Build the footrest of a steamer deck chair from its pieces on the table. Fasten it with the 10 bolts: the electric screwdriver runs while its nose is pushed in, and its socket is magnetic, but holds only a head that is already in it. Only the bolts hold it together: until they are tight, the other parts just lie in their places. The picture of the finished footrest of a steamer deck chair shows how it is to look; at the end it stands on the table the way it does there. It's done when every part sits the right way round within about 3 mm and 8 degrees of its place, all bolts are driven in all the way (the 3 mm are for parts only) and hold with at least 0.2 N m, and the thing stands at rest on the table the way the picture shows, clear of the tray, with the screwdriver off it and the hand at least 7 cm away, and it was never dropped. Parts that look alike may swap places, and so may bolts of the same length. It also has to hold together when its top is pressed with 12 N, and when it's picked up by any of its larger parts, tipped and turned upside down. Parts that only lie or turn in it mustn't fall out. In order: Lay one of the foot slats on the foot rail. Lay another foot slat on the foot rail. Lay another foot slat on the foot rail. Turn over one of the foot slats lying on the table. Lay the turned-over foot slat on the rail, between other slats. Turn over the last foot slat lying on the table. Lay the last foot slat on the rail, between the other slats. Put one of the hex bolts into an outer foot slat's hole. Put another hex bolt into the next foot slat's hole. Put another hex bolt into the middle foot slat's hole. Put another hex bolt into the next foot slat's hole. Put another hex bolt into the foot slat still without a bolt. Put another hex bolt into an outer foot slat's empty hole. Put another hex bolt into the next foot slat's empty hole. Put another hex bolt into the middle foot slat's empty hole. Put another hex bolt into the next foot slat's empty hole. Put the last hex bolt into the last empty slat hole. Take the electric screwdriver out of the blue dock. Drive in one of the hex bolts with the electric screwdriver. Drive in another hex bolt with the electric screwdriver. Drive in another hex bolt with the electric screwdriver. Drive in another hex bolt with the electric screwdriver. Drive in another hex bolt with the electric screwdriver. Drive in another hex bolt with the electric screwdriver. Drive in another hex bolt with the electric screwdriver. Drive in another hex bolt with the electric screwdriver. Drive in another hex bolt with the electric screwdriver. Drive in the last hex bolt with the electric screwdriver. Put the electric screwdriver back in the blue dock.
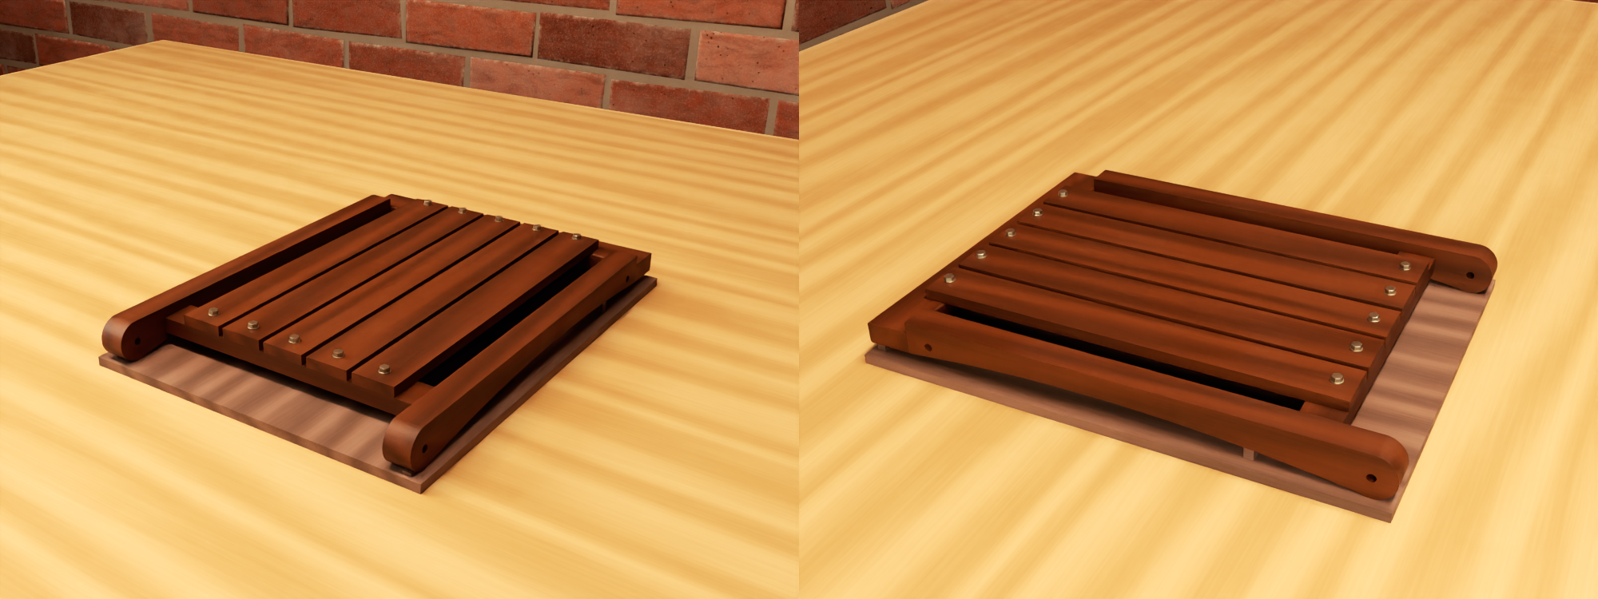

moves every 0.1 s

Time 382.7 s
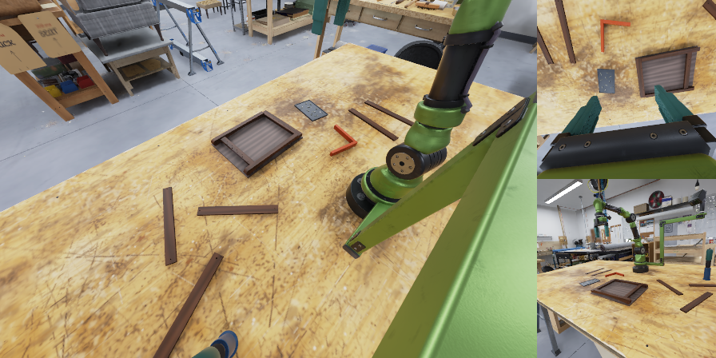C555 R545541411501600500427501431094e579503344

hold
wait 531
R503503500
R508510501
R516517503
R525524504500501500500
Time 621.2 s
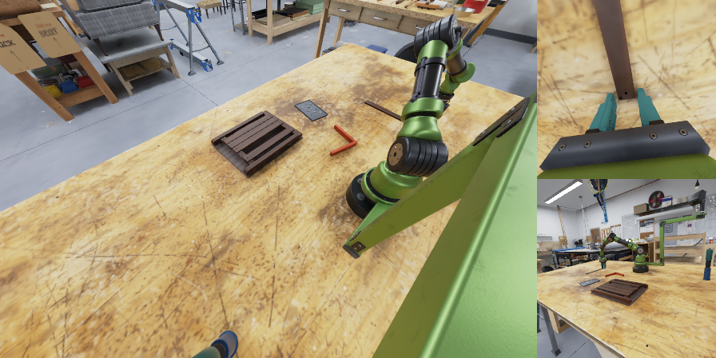C555 R672631417500600500577500564038e609540388

R500501500500500500497
hold
hold
R501499500500500500497
R501499500500500500497
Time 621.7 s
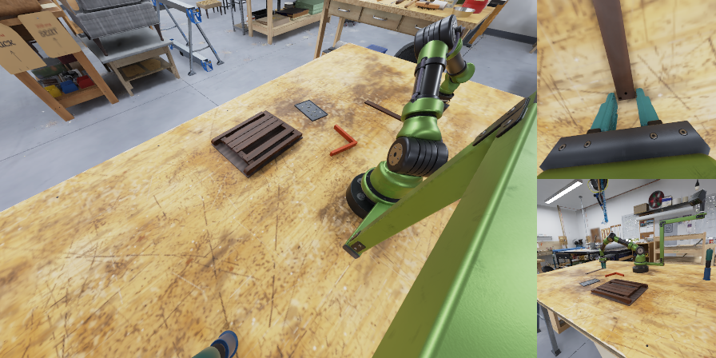C555 R672631417500600500577500564035e609540388

R500500500
hold
R500500500500500500496
R500500500500500500509
R500500500500500500497
hold
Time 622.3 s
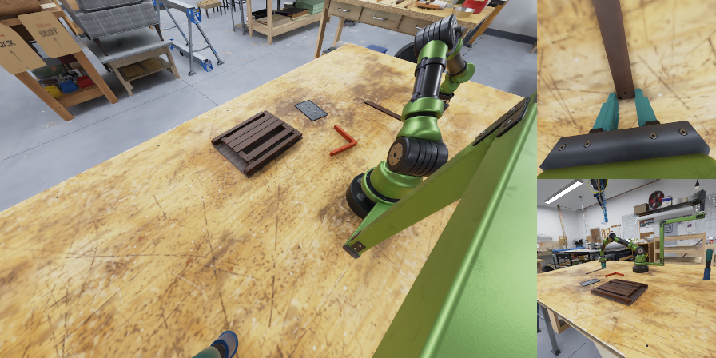C555 R672631417500600500577500564031e609540388

R500500500500500500497
hold
hold
R500500500500500500497
hold
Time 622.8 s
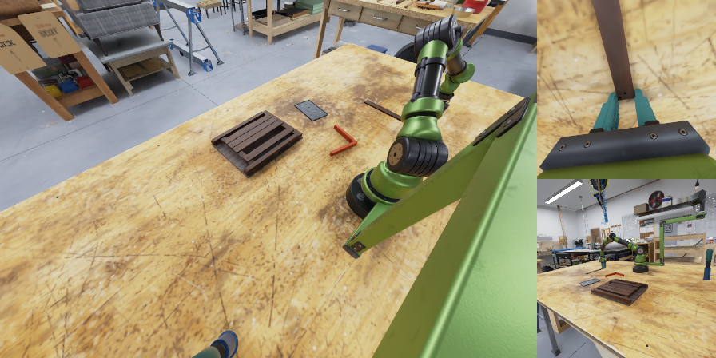C555 R672631417500600500577500564031e609540388

R500500500500500500497
hold
hold
R500500500500500500497
hold
hold
R500500500500500500509
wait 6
R500497500
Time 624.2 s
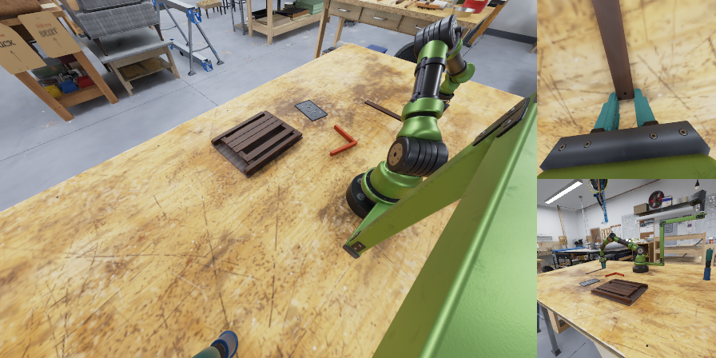C555 R672631417500600500577500564028e609540388

R501488500
R501477500499500499500
R499466501
R498458502
R497453502
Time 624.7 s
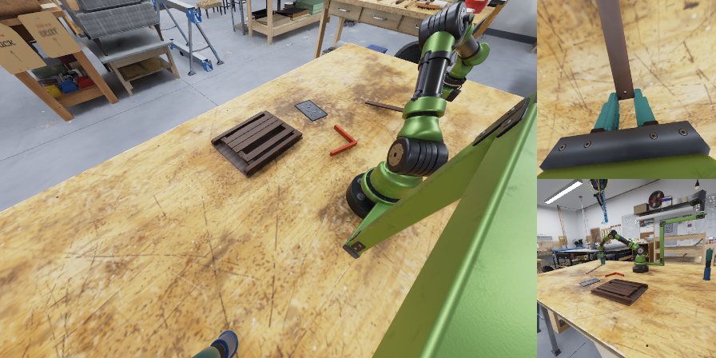C555 R672615417501600499577500564028e606534385

R497451502500500501500
R497451503
R497451503
R497452503
R497452503
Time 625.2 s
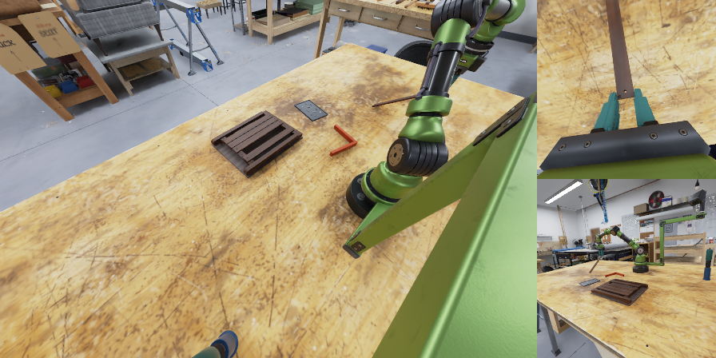C555 R670589419500600499577500564028e605525378

R496452503497498498500
R496456504493494494500
R496465506488490488500
R496476507485487484500
R495485507484485482500
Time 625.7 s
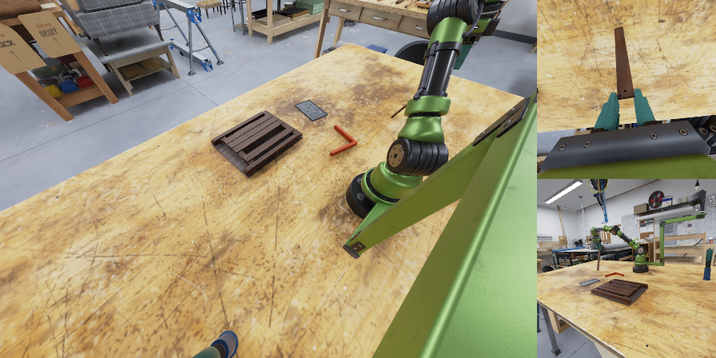C555 R668570421517597485568500574028e602524378

R495490506486485482500
R496492506487486483500
R497493505489488484500
R498494505492490486500
R498495504494492489500
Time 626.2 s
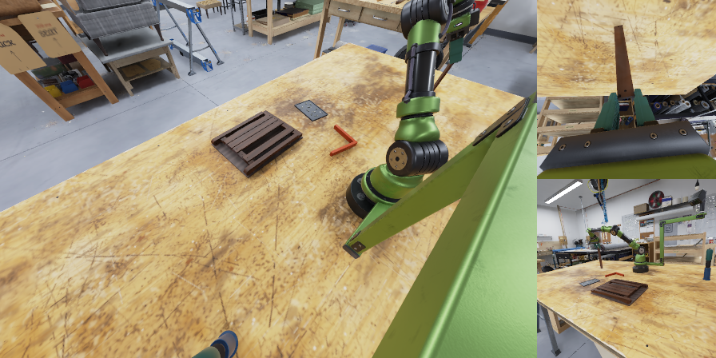C555 R666566425551581473547500588028e589526381

R498496503496495492500
R499498502497496495500
R500499500499498497500
R500500500
hold
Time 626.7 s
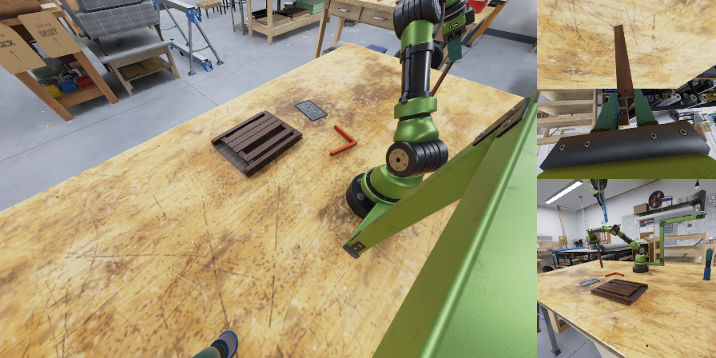C555 R666565425558576473543500590028e584526380

hold
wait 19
R499501500
R492505504
R483510508
R475512512500500501500
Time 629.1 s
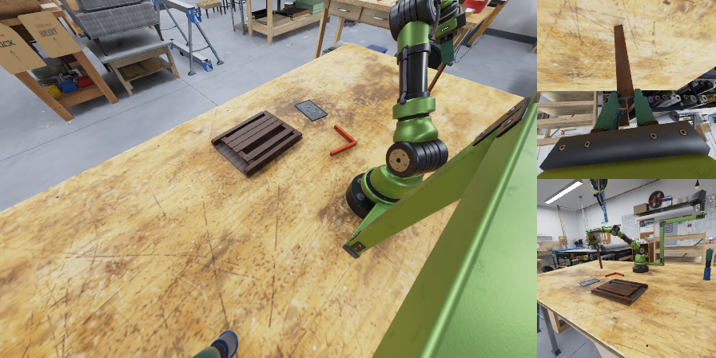C555 R662567427558577473543500590028e582526381

R470512514501500503500
R464516517502500505500
R460521518503500507500
R459526520504500509500
R460529520505500510500
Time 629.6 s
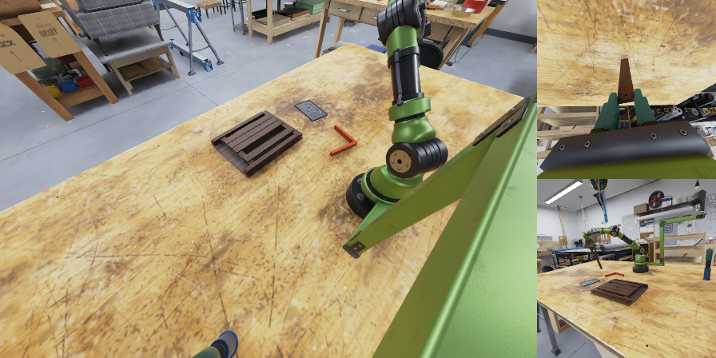C555 R644576436551583476543500591029e577529382

R462533520505500511500
R465536518505500512500
R468538517505500512500
R471541515506500512500
R474543513506500511500
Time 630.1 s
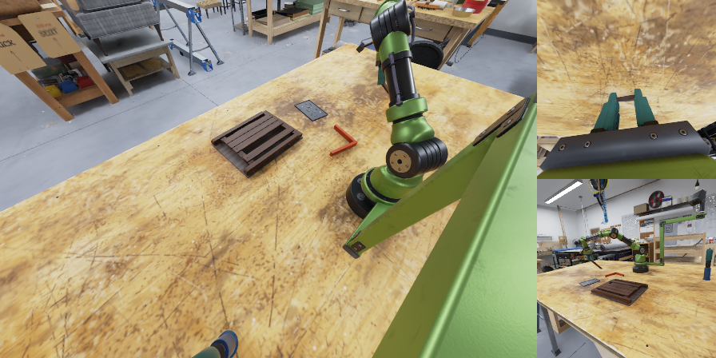C555 R625595446532593484543500590028e575533385

R476544512505500510500
R479544509504500509500e495512507
R483543505504500508500
R487539503503500506500
R491535503502500504500
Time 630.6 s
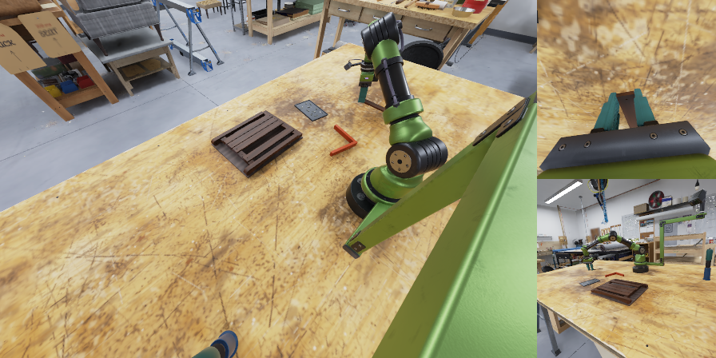C555 R615620450517598492542500591028e573539388

R496530502
R498524501501500501500
R500517500
R500511500500500501514
R500506500500500500512
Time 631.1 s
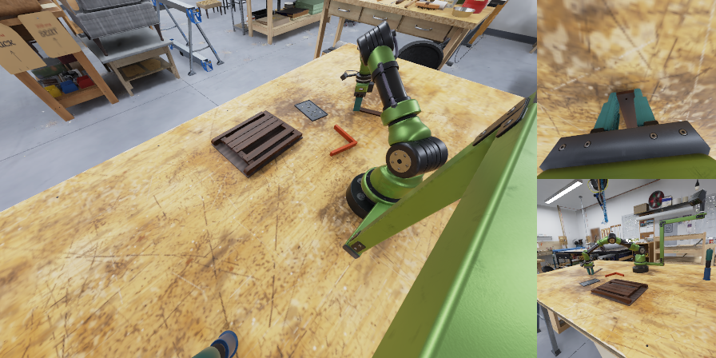C555 R614630450516598492542500591028e573543391

hold
hold
hold
hold
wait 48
R502500499500500501500
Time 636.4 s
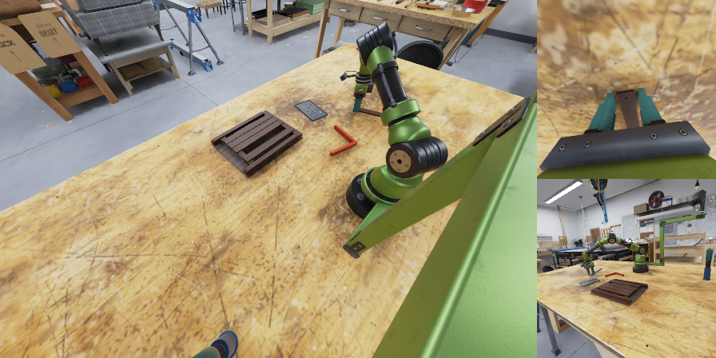C555 R614631450516598493542500591040e573544391

R508498496501500502500
R517497492502500503500
R526498488502500505500
R532499486503500507500
R534499484504500508500
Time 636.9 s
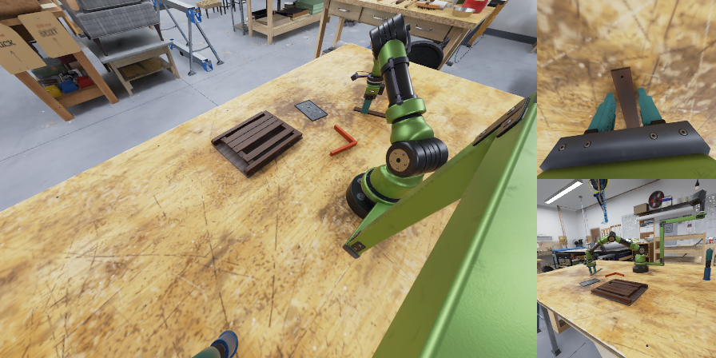C555 R624630446508600496542500591040e581539390

R532499485503500507500
R529499487502500505500
R524500489502500503500
R518501492
R511502495500500501500
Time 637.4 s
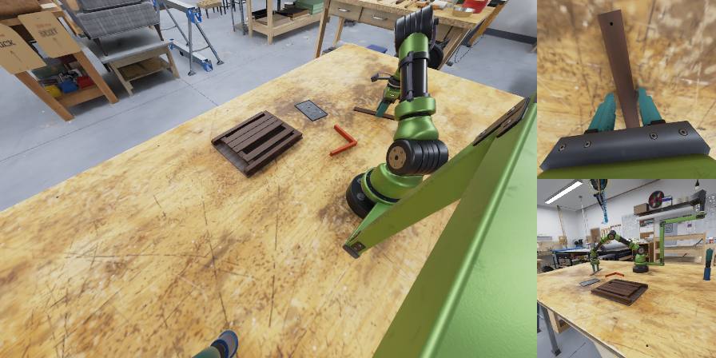C555 R638630439500600500542500591040e592535388

R505501497
hold
R500500500
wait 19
R501500500
hold
hold
R500500499500500500484
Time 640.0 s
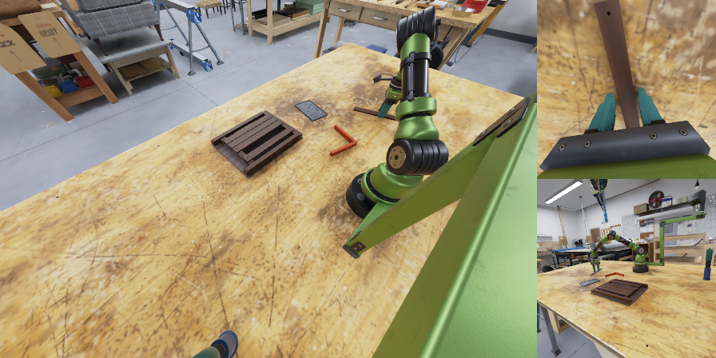C555 R640630438500600500542500591040e593536388

hold
R500501500
hold
hold
hold
R500500500500500500496
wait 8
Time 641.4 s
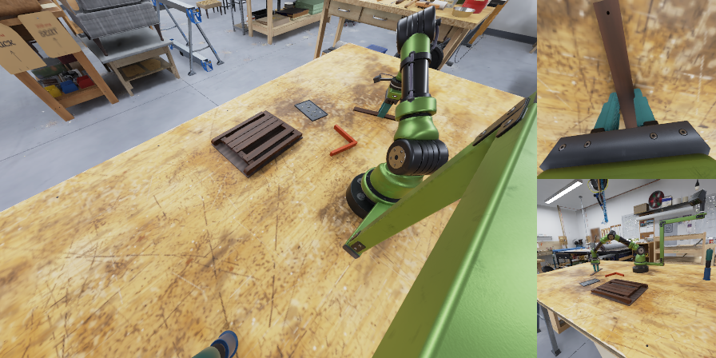C555 R640630438500600500542500591028e593536388

R500497500
R500489500
R498477499
R492466498500498500500
R482462495500495500500
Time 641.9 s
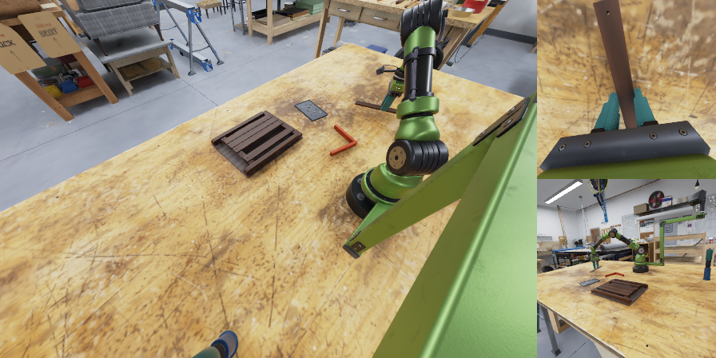C555 R637619437500600500541500591028e592531385

R468469489500492500500
R456480484499490500500
R449491482499489500500
R447497481499488500500
R447500480499487500500
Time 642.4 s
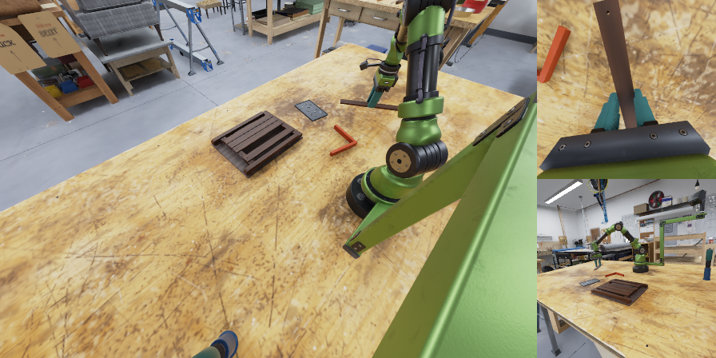C555 R613612429500600500522500598028e579518372

R447500480500486500500
R446500480500486501500
R446499480499486501500
R447500481499485500500
R447500481500485500500
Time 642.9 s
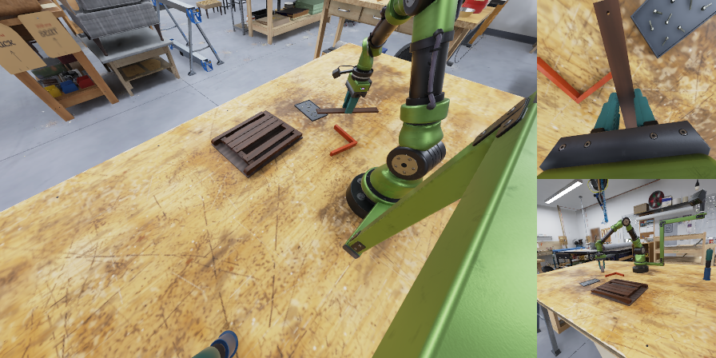C555 R587612420500600500498500600028e571511358

R447500481500485500500
R446500481499485500500
R447500482499485500500
R447500482500485501500
R448501481500485501500
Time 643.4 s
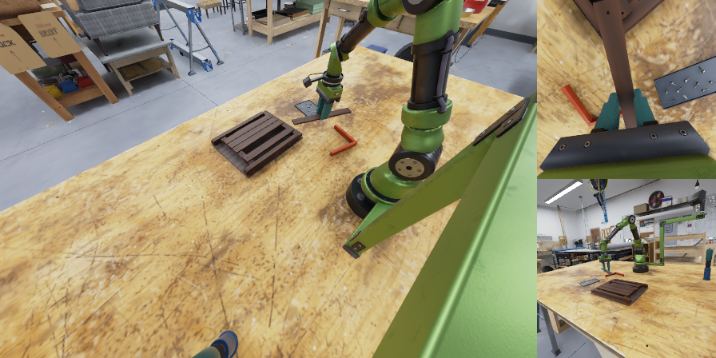C555 R555612409500600500467500595028e566508348

R448501480500485500500
R448501481500486500500
R447500481500487500500
R446499480499487501500
R445499480499487501500
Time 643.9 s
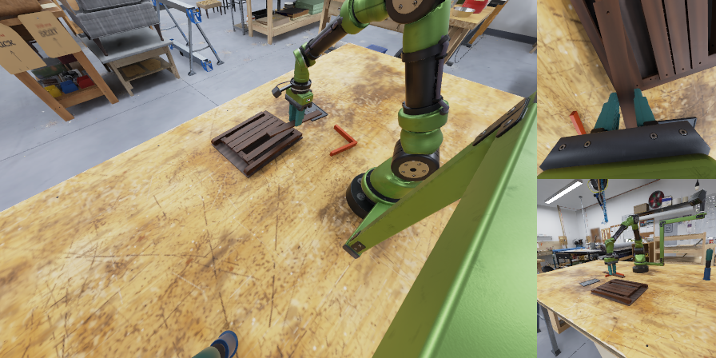C555 R530612400500600500447501585028e558509344

R447501482500488500500
R449503483500490500500
R453506485500492501500
R461510487500493501500
R472516490
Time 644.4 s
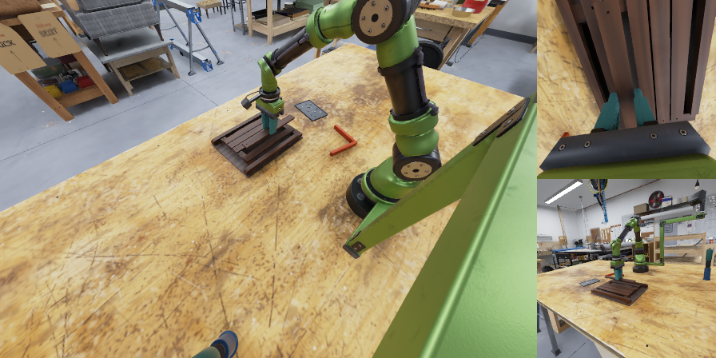C555 R503615391500600499432501573028e547515343

R483519493
R493518497
R498512500
R501506501
hold
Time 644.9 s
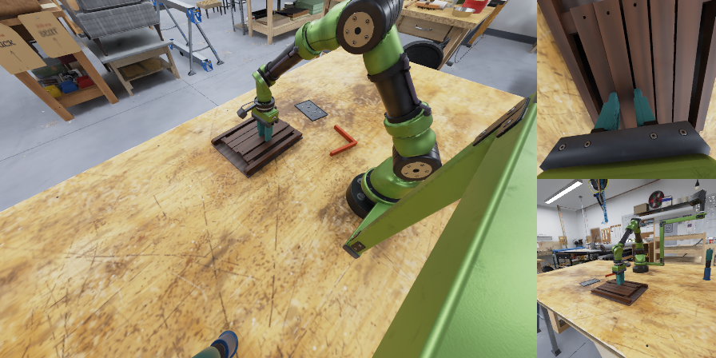C555 R500622390500600499432500573028e542519344

hold
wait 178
R498501499
R496502498
R496503498
R498503499
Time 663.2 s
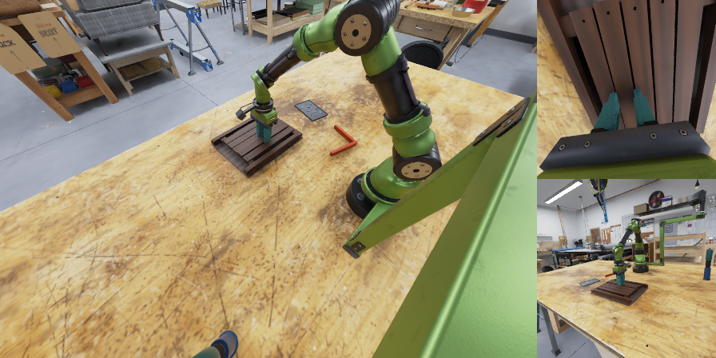C555 R499623390500600499432500573028e542520344

R500502500500499500500
hold
hold
hold
R500500500
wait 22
R500500500500500500514
R500500500500500500507
hold
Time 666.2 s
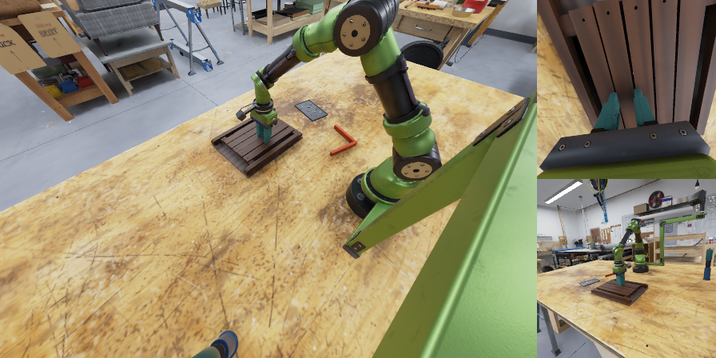C555 R499623389500600499431500573029e541520344

hold
hold
hold
hold
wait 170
R501497501
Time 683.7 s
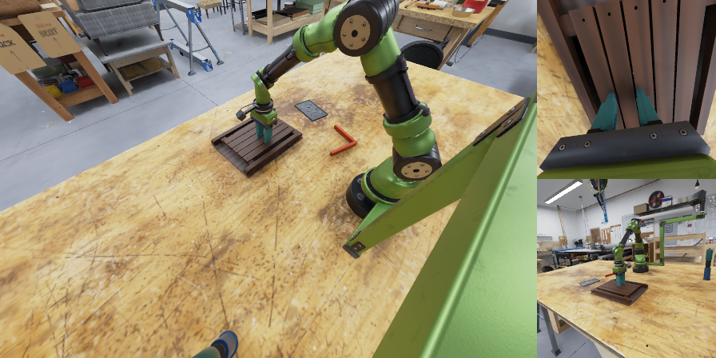C555 R499623389500600499431500573035e541520344

R503489503
R508484509500499500540
R518484520500496500540
R527486530500492500540
R533489535500490500540
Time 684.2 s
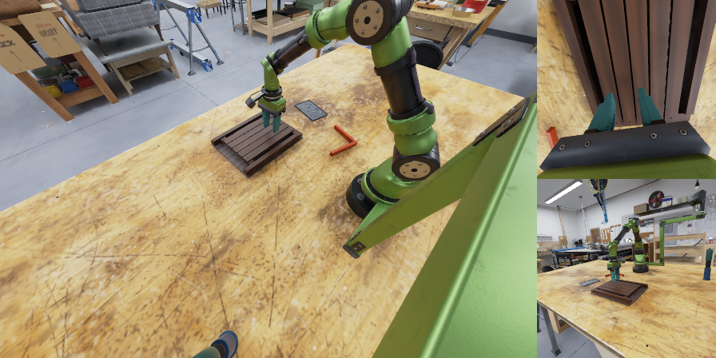C555 R508616399500600499426500567048e547517346

R535492537500488500540
R536494539500487500539
R537494539501486500500
R537494539501486500500
R536493537500487500500
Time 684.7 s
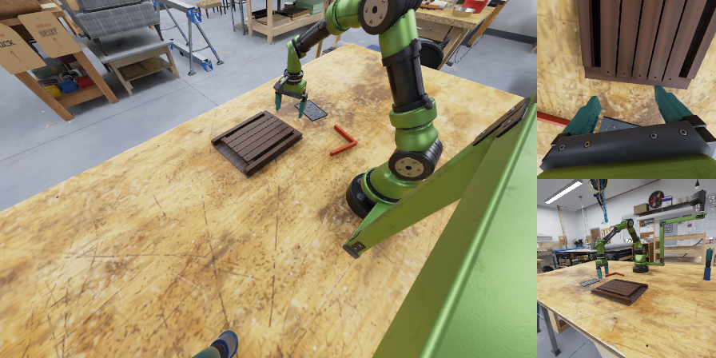C555 R527612419500600500412500547094e555517357

R536495536500487500500
R534495534501488500500
R531496531501490500500
R527496527500493500500
R522496524500495500500
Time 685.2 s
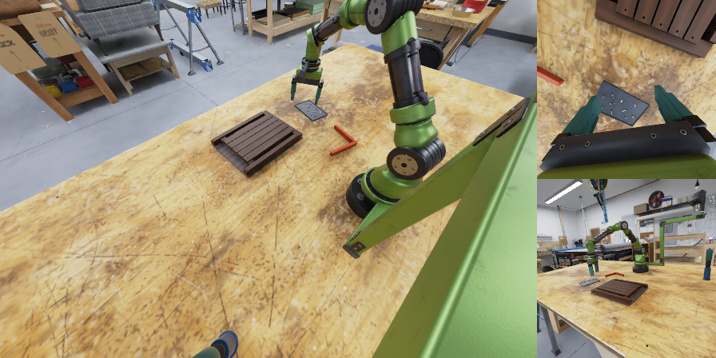C555 R544610436500600500405500531094e562520367

R517496519500497500500
R513497514
R508499509
hold
R501500501
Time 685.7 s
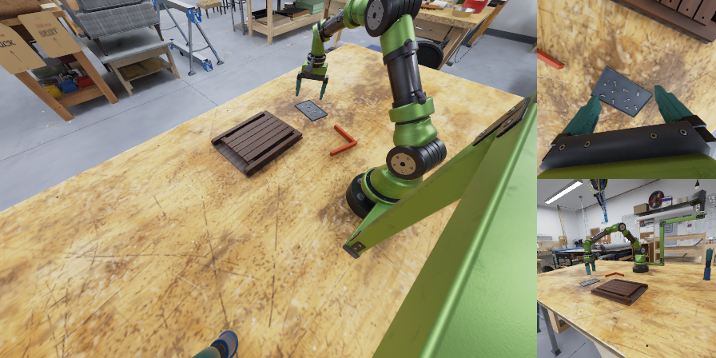C555 R549609441500600500404500529094e564522371

hold
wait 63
R499502503
R498507509
R498513515500505500500
R497519520500513500500
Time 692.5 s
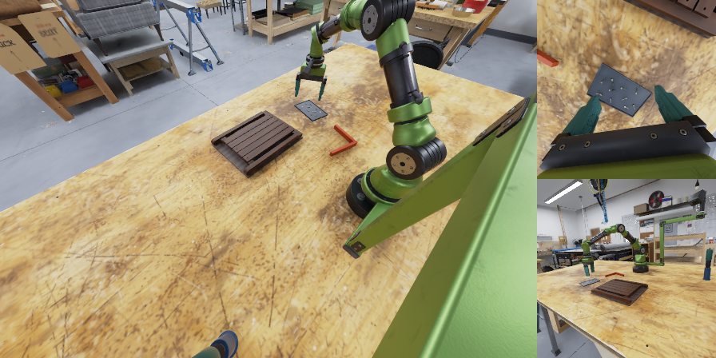C555 R548612445500600500405500531094e563525374

R496522521500519500460
R496523518500521500460
R498522513501518500460
R498522508501513500500
R499519504501508500500
